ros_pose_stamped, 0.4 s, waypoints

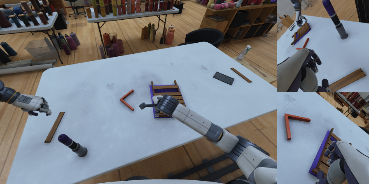R 495 -121 91, -1 0 -100, 100 1 -1, 27, tips 16 18 107, 16 76 107, 6 44 74, -10 40 66, -21 39 59. L 453 478 144, 0 -1 -100, 4 100 -1, 27, tips 16 -18 106, 16 -76 107, 6 -43 74, -10 -40 66, -21 -39 60. Base. Head -3 49. Camera 128 -4 685, 65 -3 -76, -5 -100 0
right_pose: {position: {x: 0.4952, y: -0.1211, z: 0.0906}, orientation: {x: -0.705, y: -0.709, z: 0.002, w: 0.002}}
right_gripper: {position: 0.0269}
right_thumb: {thumb_x: 0.0164, thumb_y: 0.0181, thumb_z: 0.1065}
right_index: {index_x: 0.0164, index_y: 0.0760, index_z: 0.1073}
right_middle: {middle_x: 0.0062, middle_y: 0.0440, middle_z: 0.0742}
right_ring: {ring_x: -0.0102, ring_y: 0.0403, ring_z: 0.0659}
right_little: {little_x: -0.0210, little_y: 0.0390, little_z: 0.0593}
left_pose: {position: {x: 0.4525, y: 0.4783, z: 0.1439}, orientation: {x: -0.021, y: -1.000, z: 0.003, w: 0.000}}
left_gripper: {position: 0.0266}
left_thumb: {thumb_x: 0.0158, thumb_y: -0.0180, thumb_z: 0.1062}
left_index: {index_x: 0.0162, index_y: -0.0758, index_z: 0.1073}
left_middle: {middle_x: 0.0063, middle_y: -0.0435, middle_z: 0.0738}
left_ring: {ring_x: -0.0096, ring_y: -0.0401, ring_z: 0.0657}
left_little: {little_x: -0.0213, little_y: -0.0388, little_z: 0.0595}
base: {forward: 0.0000, left: 0.0000, turn_left: 0.000}
head: {pan: -0.047, tilt: 0.862}

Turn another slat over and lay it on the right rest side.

right_gripper: {position: 0.0268}
right_thumb: {thumb_x: 0.0164, thumb_y: 0.0180, thumb_z: 0.1065}
right_index: {index_x: 0.0165, index_y: 0.0761, index_z: 0.1073}
right_middle: {middle_x: 0.0062, middle_y: 0.0440, middle_z: 0.0743}
right_ring: {ring_x: -0.0102, ring_y: 0.0402, ring_z: 0.0654}
right_little: {little_x: -0.0209, little_y: 0.0390, little_z: 0.0594}
left_pose: {position: {x: 0.4601, y: 0.4932, z: 0.0332}, orientation: {x: -0.030, y: -1.000, z: 0.003, w: 0.000}}
left_thumb: {thumb_x: 0.0157, thumb_y: -0.0178, thumb_z: 0.1061}
left_index: {index_x: 0.0159, index_y: -0.0758, index_z: 0.1072}
left_middle: {middle_x: 0.0063, middle_y: -0.0435, middle_z: 0.0740}
left_little: {little_x: -0.0211, little_y: -0.0389, little_z: 0.0590}
base: {forward: 0.0000, left: -0.0001, turn_left: 0.000}
